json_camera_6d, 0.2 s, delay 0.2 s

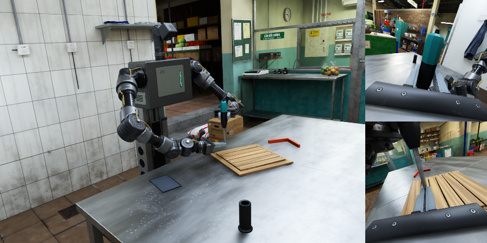R 214 121 1438, 95 -4 32, 32 22 -92, 2. L 211 -23 1396, -19 26 -95, -98 2 20, 32. Base. Camera 588, -7 -97 -25
{"right": {"position": [0.214, 0.121, 1.438], "rotation": [0.030, -0.975, -0.218, 0.325, 0.216, -0.921], "gripper": 0.002}, "left": {"position": [0.211, -0.023, 1.396], "rotation": [-0.066, -0.965, -0.252, -0.980, 0.015, 0.200], "gripper": 0.032}, "base": [0.000, 0.000, 0.000]}

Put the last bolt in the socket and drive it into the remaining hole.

{"right": {"position": [0.213, 0.119, 1.438], "rotation": [0.022, -0.975, -0.220, 0.326, 0.215, -0.921], "gripper": 0.003}, "left": {"position": [0.211, -0.017, 1.397], "rotation": [-0.070, -0.965, -0.252, -0.980, 0.019, 0.200], "gripper": 0.000}, "base": [0.000, 0.000, 0.000]}
